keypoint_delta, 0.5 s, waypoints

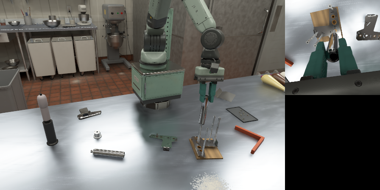R 254 340 664, 0 98 -18, -100 0 -1, 24. Camera 579, 1 44 90, 100 -1 0

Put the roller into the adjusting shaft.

R501512500489500499509500501
